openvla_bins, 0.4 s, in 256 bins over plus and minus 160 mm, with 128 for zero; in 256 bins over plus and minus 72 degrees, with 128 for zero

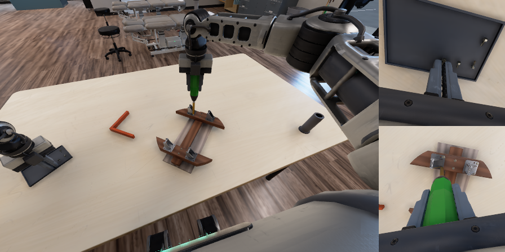R 20 -155 540, -1 64 77, 100 3 -2, 33. L -536 154 528, 0 65 76, 59 -62 52, 4. Base. Head -15 50. Camera 518, 0 -64 -77

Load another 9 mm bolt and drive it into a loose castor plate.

127 129 130 128 128 128 54 126 128 129 129 128 128 2 128 128 128 128 128
